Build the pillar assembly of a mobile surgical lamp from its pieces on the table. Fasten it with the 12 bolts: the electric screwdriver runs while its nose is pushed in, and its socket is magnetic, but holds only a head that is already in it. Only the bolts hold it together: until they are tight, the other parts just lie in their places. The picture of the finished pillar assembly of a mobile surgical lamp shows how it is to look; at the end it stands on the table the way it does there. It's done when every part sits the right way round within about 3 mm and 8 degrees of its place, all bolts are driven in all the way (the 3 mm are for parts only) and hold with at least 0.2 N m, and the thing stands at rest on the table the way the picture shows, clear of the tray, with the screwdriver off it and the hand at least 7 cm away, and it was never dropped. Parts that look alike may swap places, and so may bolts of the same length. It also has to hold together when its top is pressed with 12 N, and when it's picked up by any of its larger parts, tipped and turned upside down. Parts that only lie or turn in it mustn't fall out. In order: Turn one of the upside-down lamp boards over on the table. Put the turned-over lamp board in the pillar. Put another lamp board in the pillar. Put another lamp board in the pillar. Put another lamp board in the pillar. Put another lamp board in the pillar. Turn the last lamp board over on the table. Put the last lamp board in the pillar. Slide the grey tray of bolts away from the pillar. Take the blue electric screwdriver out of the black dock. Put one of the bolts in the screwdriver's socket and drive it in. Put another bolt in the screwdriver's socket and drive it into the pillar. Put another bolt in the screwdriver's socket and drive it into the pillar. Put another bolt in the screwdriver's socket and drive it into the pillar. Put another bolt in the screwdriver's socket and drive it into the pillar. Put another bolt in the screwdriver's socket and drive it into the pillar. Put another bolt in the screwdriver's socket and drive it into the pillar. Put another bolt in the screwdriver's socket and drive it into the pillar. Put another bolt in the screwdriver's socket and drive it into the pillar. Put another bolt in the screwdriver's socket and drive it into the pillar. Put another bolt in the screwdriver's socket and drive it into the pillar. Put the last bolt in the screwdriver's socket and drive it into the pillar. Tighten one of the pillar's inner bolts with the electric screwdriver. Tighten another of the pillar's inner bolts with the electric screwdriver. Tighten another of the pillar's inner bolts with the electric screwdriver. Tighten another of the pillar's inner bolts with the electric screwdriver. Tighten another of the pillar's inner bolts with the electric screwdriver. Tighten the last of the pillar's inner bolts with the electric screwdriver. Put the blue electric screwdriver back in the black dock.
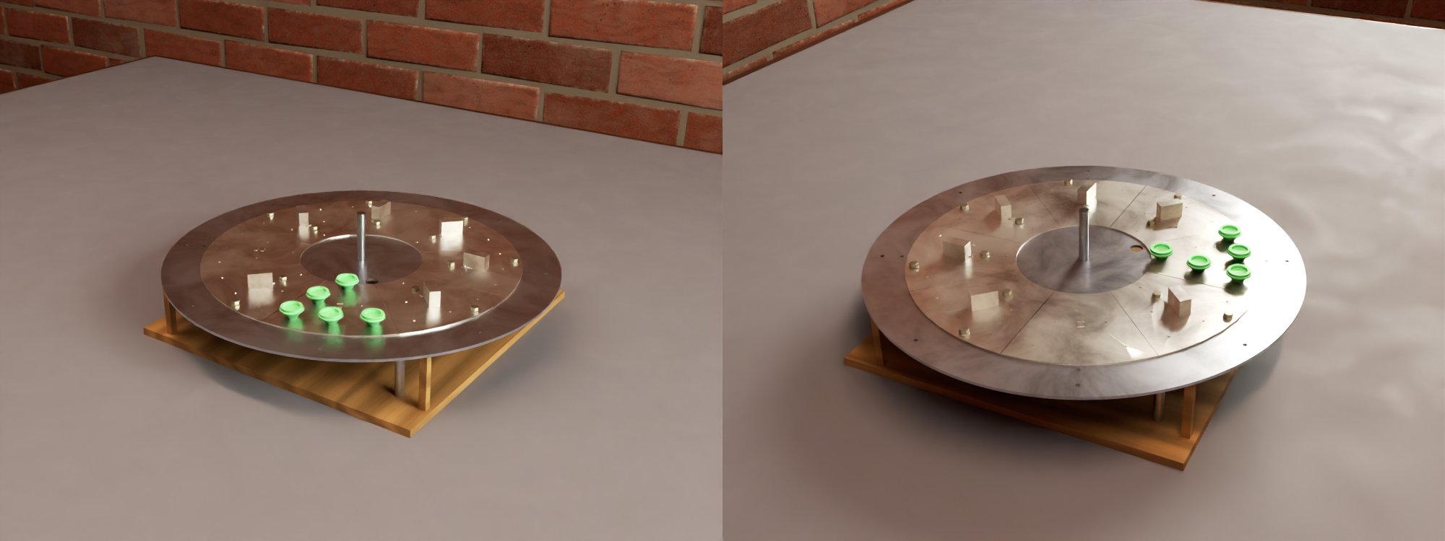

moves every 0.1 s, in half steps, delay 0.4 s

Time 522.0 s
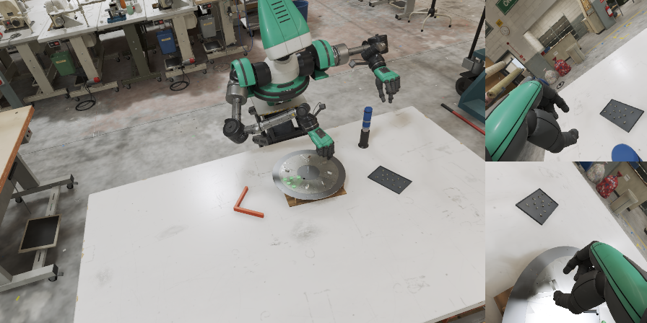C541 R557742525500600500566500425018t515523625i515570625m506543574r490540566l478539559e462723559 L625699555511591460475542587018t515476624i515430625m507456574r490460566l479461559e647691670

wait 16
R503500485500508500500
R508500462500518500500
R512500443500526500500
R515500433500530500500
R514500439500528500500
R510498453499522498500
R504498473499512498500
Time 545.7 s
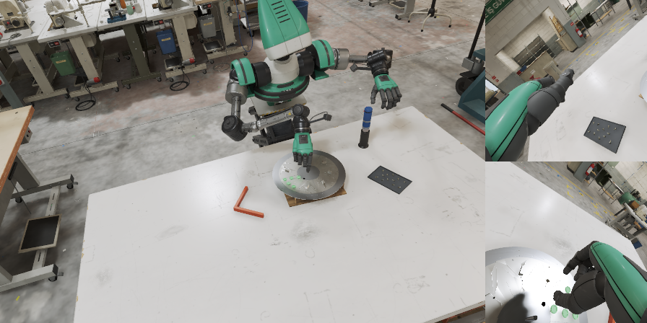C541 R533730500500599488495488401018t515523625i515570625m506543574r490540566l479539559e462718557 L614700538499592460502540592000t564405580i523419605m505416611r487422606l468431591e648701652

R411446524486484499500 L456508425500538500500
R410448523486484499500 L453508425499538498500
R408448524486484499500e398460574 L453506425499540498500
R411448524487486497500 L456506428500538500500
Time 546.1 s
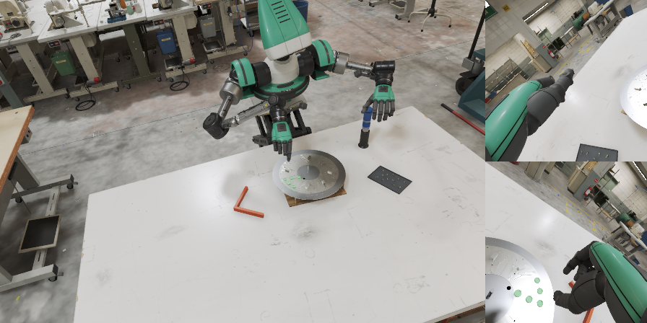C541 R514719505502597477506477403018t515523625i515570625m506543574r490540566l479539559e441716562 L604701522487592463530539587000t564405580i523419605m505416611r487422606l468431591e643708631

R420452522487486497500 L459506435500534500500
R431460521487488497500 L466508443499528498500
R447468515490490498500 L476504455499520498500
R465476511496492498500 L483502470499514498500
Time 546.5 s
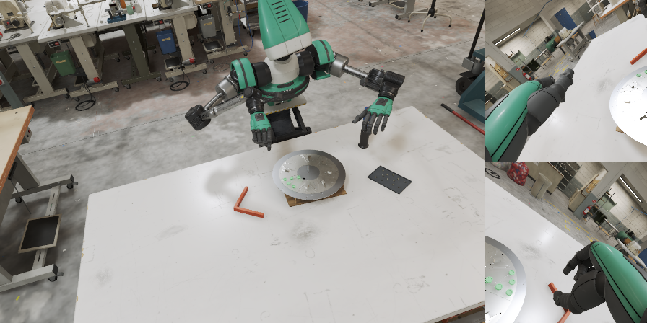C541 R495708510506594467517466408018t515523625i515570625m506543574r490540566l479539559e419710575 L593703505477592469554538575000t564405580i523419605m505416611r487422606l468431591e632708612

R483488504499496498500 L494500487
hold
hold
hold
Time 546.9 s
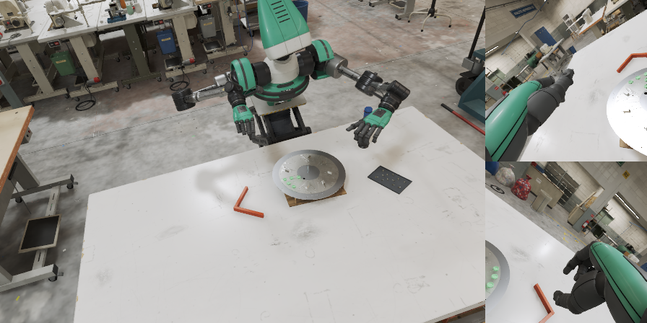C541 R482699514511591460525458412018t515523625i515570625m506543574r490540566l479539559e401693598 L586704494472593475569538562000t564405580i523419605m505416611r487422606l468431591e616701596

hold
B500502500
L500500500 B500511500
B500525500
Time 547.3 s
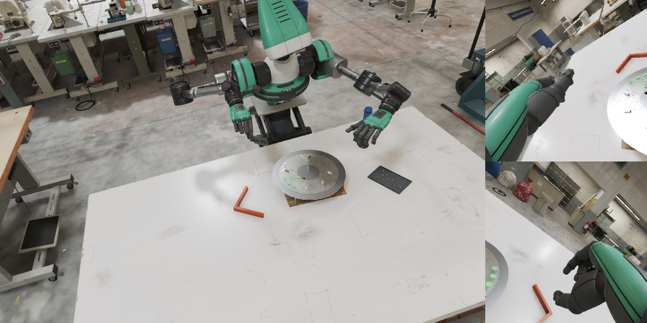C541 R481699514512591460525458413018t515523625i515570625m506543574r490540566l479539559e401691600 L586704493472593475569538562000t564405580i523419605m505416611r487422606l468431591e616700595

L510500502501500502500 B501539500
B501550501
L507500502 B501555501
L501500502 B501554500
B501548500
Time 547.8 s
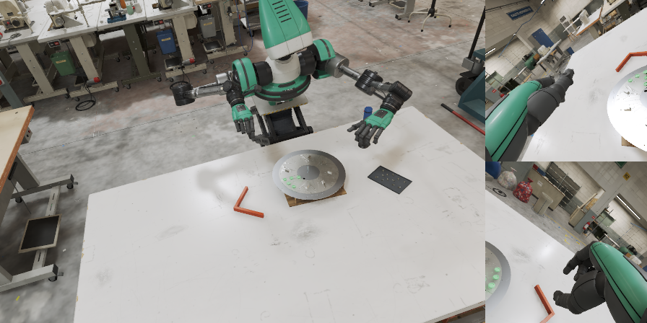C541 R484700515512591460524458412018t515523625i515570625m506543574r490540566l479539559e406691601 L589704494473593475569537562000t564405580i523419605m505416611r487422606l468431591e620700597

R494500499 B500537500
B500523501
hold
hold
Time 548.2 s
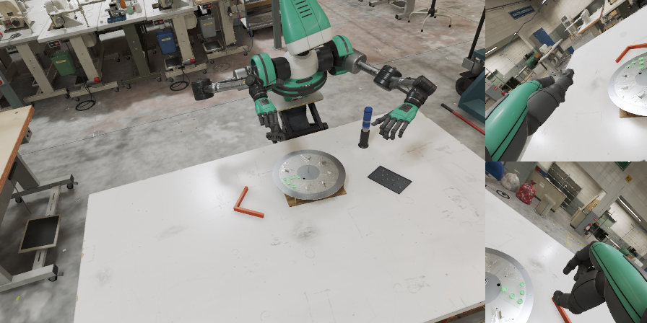C541 R511699522511591460525458413018t515523625i515570625m506543574r490540566l479539559e432691608 L616704501472593475569538562000t564405580i523419605m505416611r487422606l468431591e647700603

hold
hold
hold
hold
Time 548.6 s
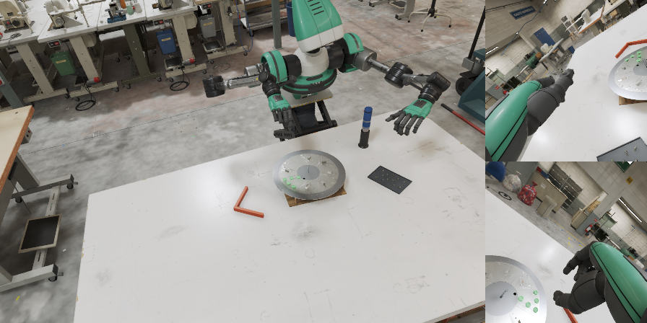C541 R519699524511591460525458413018t515523625i515570625m506543574r490540566l479539559e438691609 L624704504472593475569538562000t564405580i523419605m505416611r487422606l468431591e653700605

hold
hold
hold
hold
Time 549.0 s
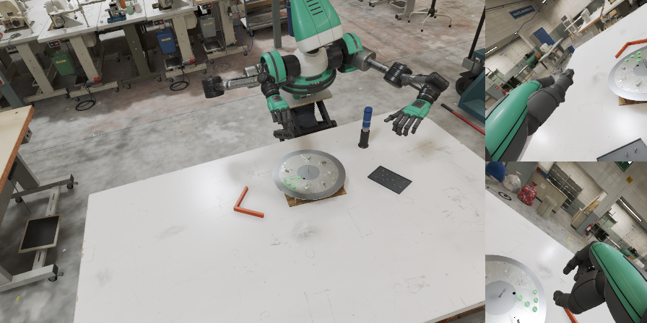C541 R518699524512591460525458413018t515523625i515570625m506543574r490540566l479539559e438691609 L623704503472593475569538562000t564405580i523419605m505416611r487422606l468431591e652700605

hold
L500498500
R498496501 L498496501
Re502516493 Le505510496
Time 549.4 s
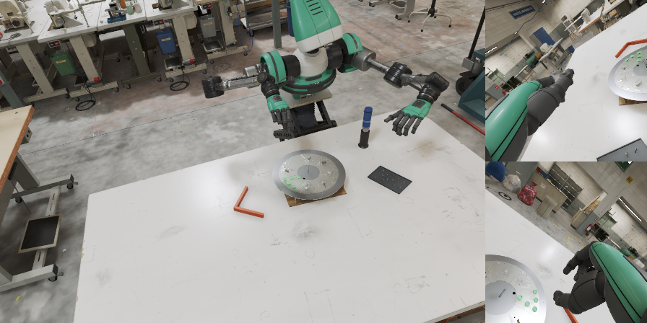C541 R518699524512591460525458413018t515523625i515570625m506543574r490540566l479539559e438691609 L623704503472593475569537562000t564405580i523419605m505416611r487422606l468431591e652700605

Re504532486 L501496502e509520492
Re506544479 Le511526488
R502494499e510550474 Le510524487
Re512558467 Le509528485
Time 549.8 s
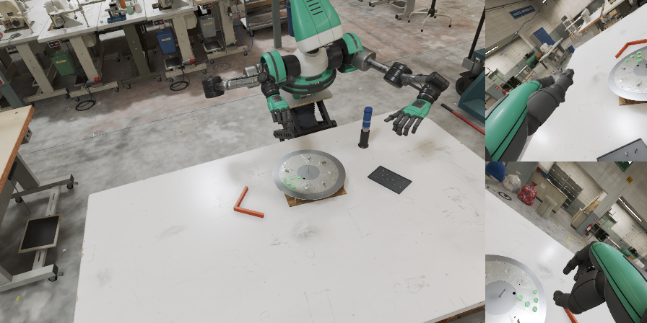C541 R518699524512591460525458413018t515523625i515570625m506543574r490540566l479539559e438691609 L623704503472593475569538562000t564405580i523419605m505416611r487422606l468431591e652700605

R500496503e514562460 Le509528485
R498500501e515562459 L500498503e507526486
Re517554460 L500500500e505524488
R500500500e513540469 L500500500
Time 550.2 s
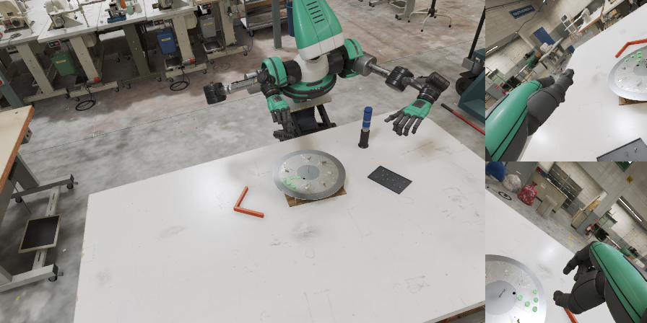C541 R518699523512591460525458413018t515523625i515570625m506543574r490540566l479539559e439699605 L623704503472593475569537562000t564405580i523419605m505416611r487422606l468431591e654705603

R500500500e511526478 L500502500
hold
L500498503
hold
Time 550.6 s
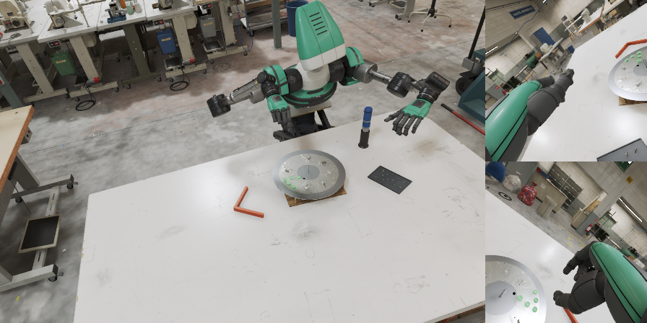C541 R518699524512591460525458413018t515523625i515570625m506543574r490540566l479539559e443714595 L623704503472593475569537562000t564405580i523419605m505416611r487422606l468431591e656712599

hold
hold
L500500500
hold
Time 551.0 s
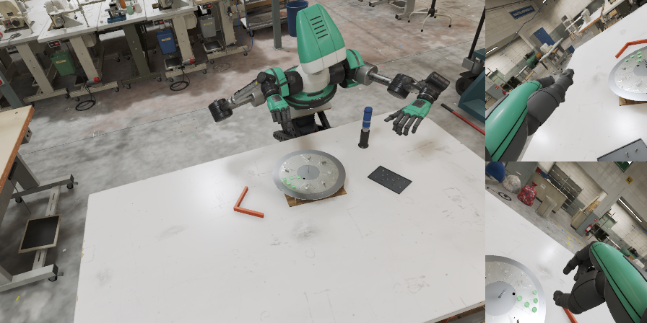C541 R518699524512591460525458413018t515523625i515570625m506543574r490540566l479539559e444715594 L623704504472593475569538562000t564405580i523419605m505416611r487422606l468431591e656712599

L498506501
L498528501
L498552501
L498572501
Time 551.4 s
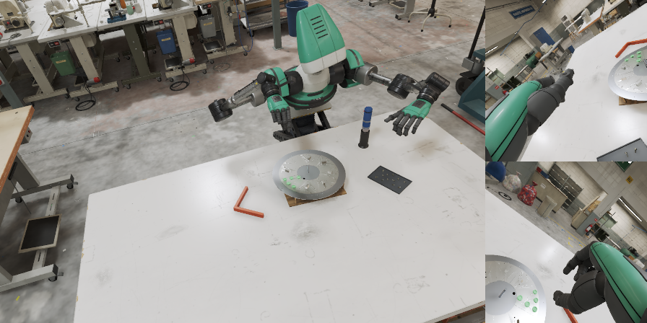C541 R518699523512591460525458413018t515523625i515570625m506543574r490540566l479539559e444715594 L623704503472593475569538562000t564405580i523419605m505416611r487422606l468431591e656712599

L497584503
L497596503
L497600503
L497602500
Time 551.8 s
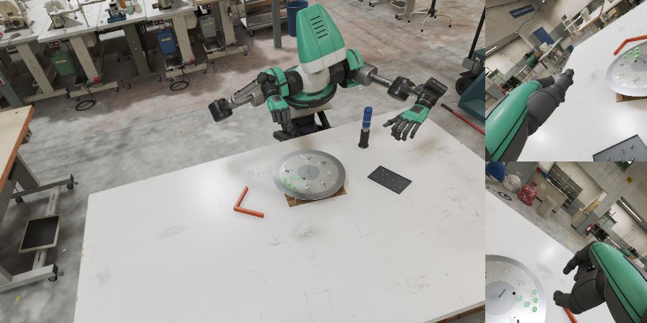C541 R518699523512591460525458413018t515523625i515570625m506543574r490540566l479539559e444715594 L623712504472593475569537562000t564405580i523419605m505416611r487422606l468431591e657716600

L499596498e507548518
Re500500500 L497588500
L498574501
L497552503
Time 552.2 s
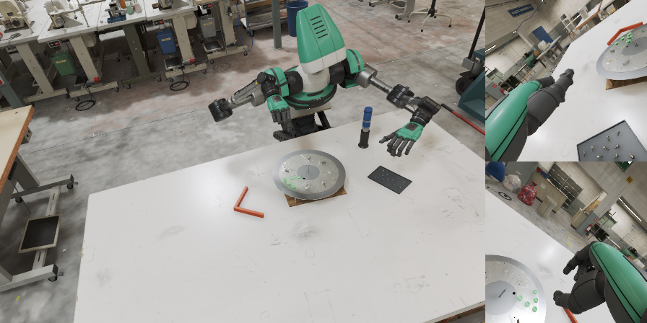C541 R518699523512591460525458413018t515523625i515570625m506543574r490540566l479539559e444715594 L622732504472593475569538562000t564405580i523419605m505416611r487422606l468431591e660729604

R500500503 L497538503
L499518498
hold
hold
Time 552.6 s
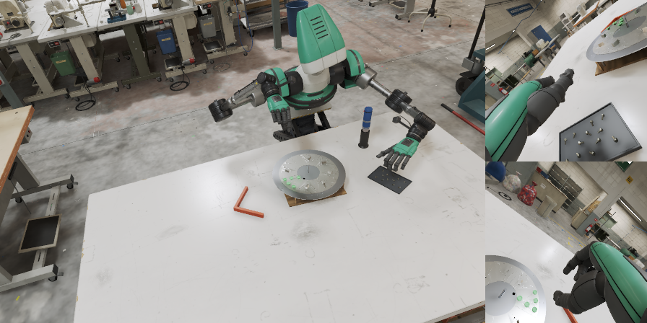C541 R518699523512591460525458413018t515523625i515570625m506543574r490540566l479539559e444715594 L622750504472593475569538562000t564405580i523419605m505416611r487422606l468431591e660737608

L500498503
hold
hold
hold
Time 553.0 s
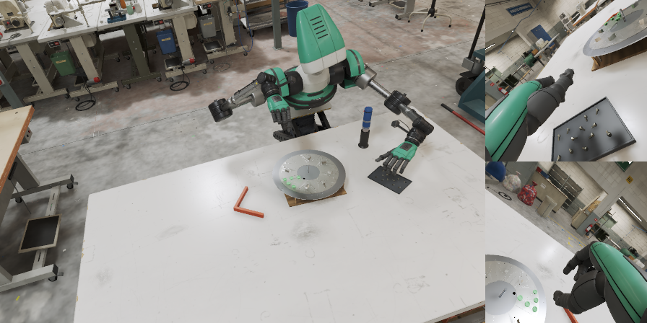C541 R518699524512591460525458413018t515523625i515570625m506543574r490540566l479539559e444715594 L621754504472593475569538562000t564405580i523419605m505416611r487422606l468431591e660740609

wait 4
L500500500
L492508494500502500500
L482518484
L471530475
L467538470
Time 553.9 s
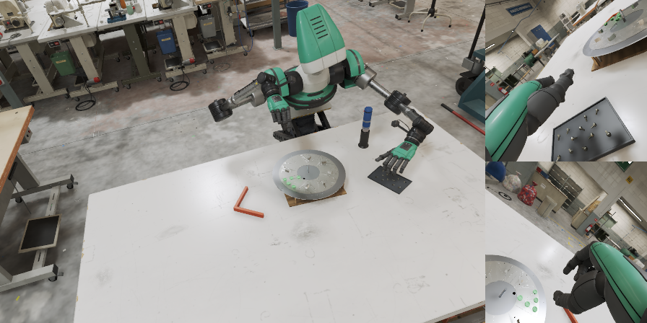C541 R518699524512591460525458413018t515523625i515570625m506543574r490540566l479539559e444715594 L621754504472593475569538562000t564405580i523419605m505416611r487422606l468431591e660740609

L475544476
L486548486
L496544495
L502534499
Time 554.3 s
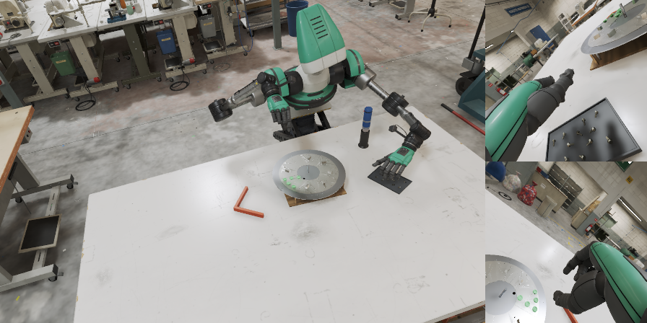C541 R518699524512591460525458413018t515523625i515570625m506543574r490540566l479539559e444715594 L617758500472593476569537562000t564405580i523419605m505416611r487422606l468431591e656740606

L501518502
hold
L500502500500502500500
L500502500
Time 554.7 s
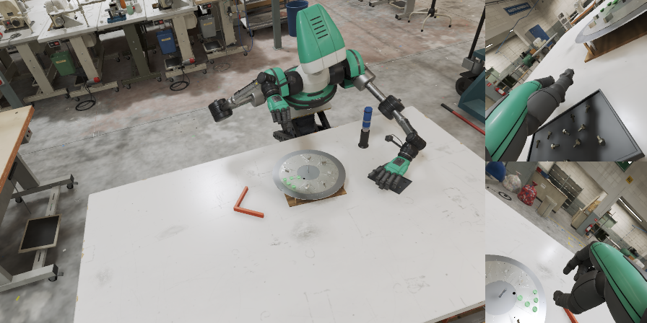C541 R518699523512591460525458413018t515523625i515570625m506543574r490540566l479539559e444715594 L615768497472593475569537562000t564405580i523419605m505416611r487422606l468431591e652743604

hold
hold
hold
L503504503m501500501
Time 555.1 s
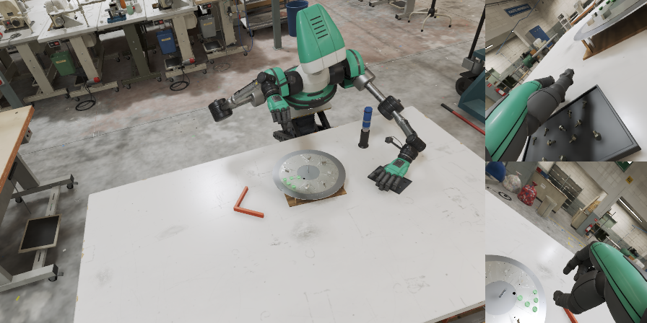C541 R518699524512591460525458413018t515523625i515570625m506543574r490540566l479539559e444715594 L615769497471592475570538561000t564405580i523419605m504416611r487422606l468431591e651744604

L508506509
L513508515
L518508522502500499500
L524510526m500504500
L527510530m500505500
L530512533i500503500m500504500r501505499
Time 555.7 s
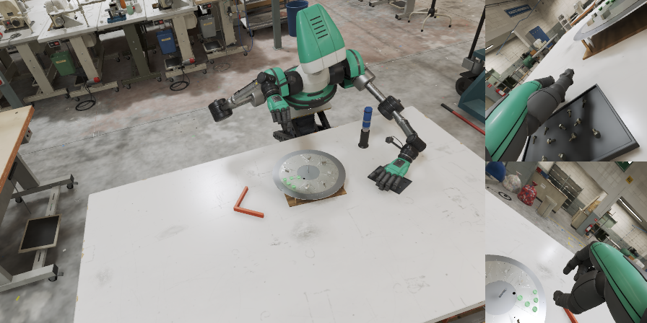C541 R518699524512591460525458413018t515523625i515570625m506543574r490540566l479539559e444715594 L615769498471592475570538561000t564405580i523419605m505414611r487422606l468431591e652744605

L532512536m500506499r501506499
L536512538i501507499m500507499r501510499
L534512534i500507499m500507499r500508498
L531512534i500508498m500507498r500509498
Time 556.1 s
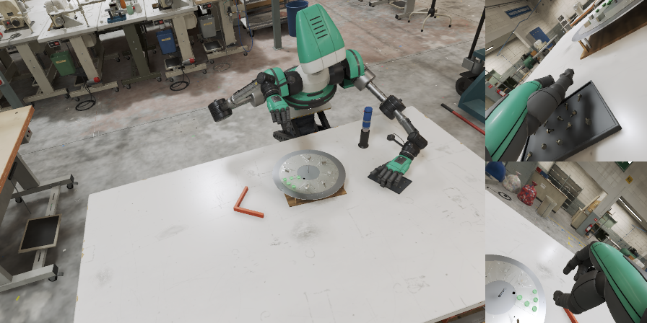C541 R518699523512591460525458413018t515523625i515570625m506543574r490540566l479539559e443715594 L618769502471592474570539560000t564405580i523415606m505413612r486415607l468431591e655746609

L531512534r500509498
L532512536i500507499r501509499
L532510536r501509499
L531510534
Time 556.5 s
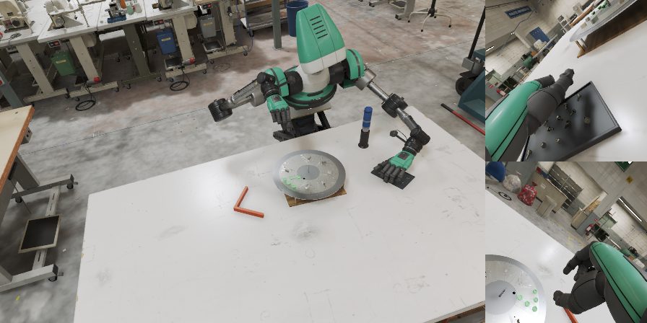C541 R518699524512591460525458413018t515523625i515570625m506543574r490540566l479539559e443715594 L623769508471592474570539560000t564405580i523417605m505414612r487417606l468431591e660748615

L531512534r501509499
L531512534
L532510536m500502499
L532510536m500501499
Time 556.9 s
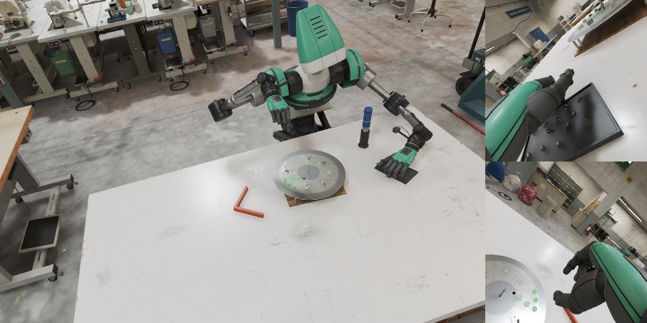C541 R518699524512591460525458413018t515523625i515570625m506543574r490540566l479539559e443715594 L628769514471592474570539560000t564405580i523420604m505418611r487420605l468431591e665749621

L532510536r500509499
L531510534m499500500
L531510534
L531510534i500503500m500499500
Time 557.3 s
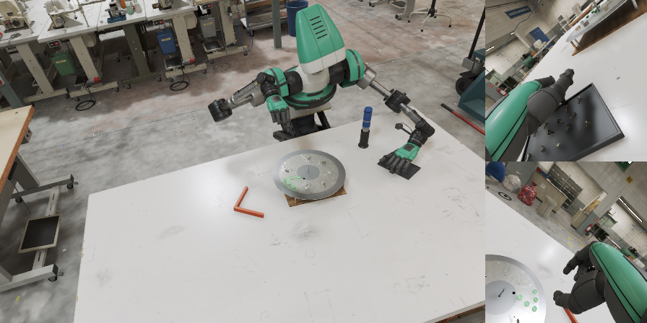C541 R518699523512591460525458413018t515523625i515570625m506543574r490540566l479539559e443715594 L634769521472592474570538560000t564405580i523421605m505418611r487421606l468431591e669750628

L531510534r501509498
L531510534i500502500m501499500
L529510535m500499500
L529510535i500503499
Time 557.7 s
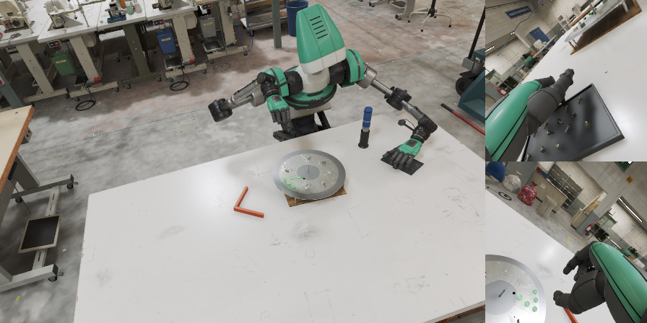C541 R518699524512591460525458413018t515523625i515570625m506543574r490540566l479539559e444715594 L638769526471592474570538560000t564405580i523421605m504418611r487421606l468431591e672750633

L529510535
L529510535
L531510534i500503499r501510497
L531510534
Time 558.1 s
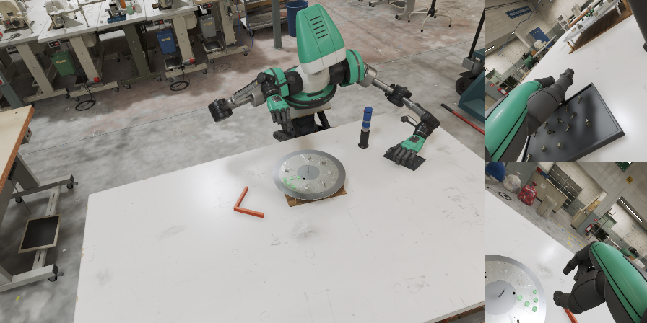C541 R518699523512591460525458413018t515523625i515570625m506543574r490540566l479539559e444715594 L643769532471592474570538560000t564405580i523420605m505417611r487421606l468431591e674750639

L529510535
L529510535i500503499
L528510534r500509498
L528508534
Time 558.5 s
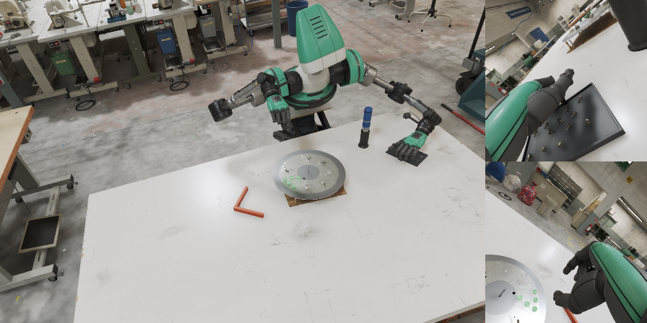C541 R518699523512591460525458413018t515523625i515570625m506543574r490540566l479539559e444715594 L648769539471592474570538560000t564405580i523420605m505416611r487421606l468431591e677749645

L529508535
L529510535
L528510534
L528508534r501509498
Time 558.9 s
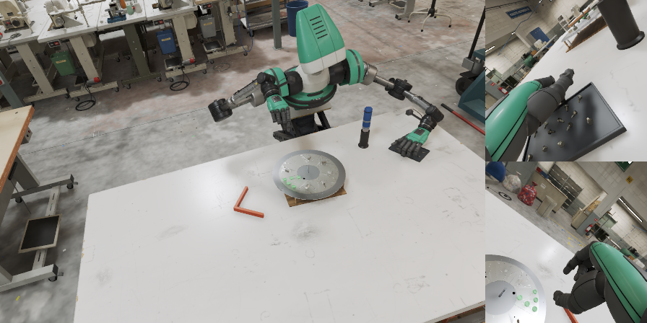C541 R518699524512591460525458413018t515523625i515570625m506543574r490540566l479539559e444715594 L653769545471592474570538560000t564405580i523420605m505416611r487422605l468431591e679747653

L531508534
L531510534
L528508534
L528508534
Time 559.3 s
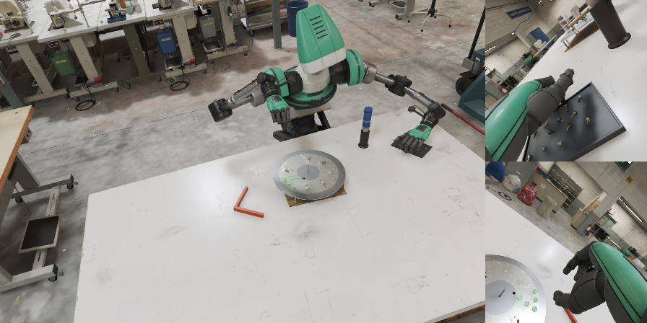C541 R518699524512591460525458413018t515523625i515570625m506543574r490540566l479539559e444715594 L658769552471592474570538560000t564405580i523419605m505416611r486422605l468431591e681744659

L528510534
L528508534
L528508534r501509499
L528510534
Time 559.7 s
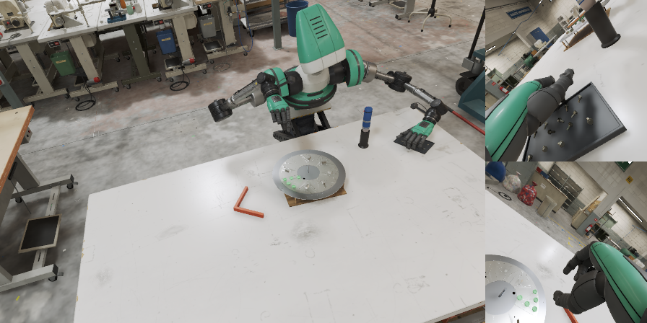C541 R518699523512591460525458413018t515523625i515570625m506543574r490540566l479539559e444715594 L663769558472592474570538561000t564405580i523420605m505416611r487422605l468431591e682741665

L527510532
L524508529
L520510525
L514510517
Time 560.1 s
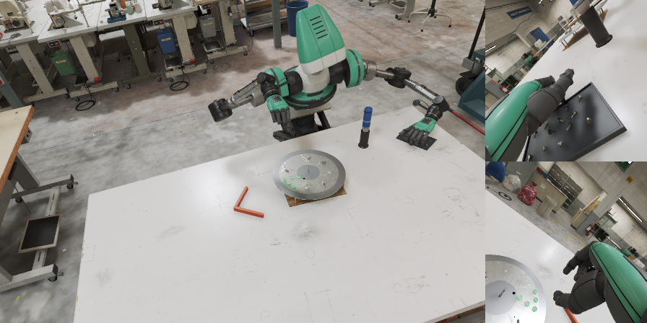C541 R518699523512591460525458413018t515523625i515570625m506543574r490540566l479539559e444715594 L668769563471592474570538561000t564405580i523419605m505416611r487422605l468431591e682739668

L509510511
hold
hold
Lr500509498
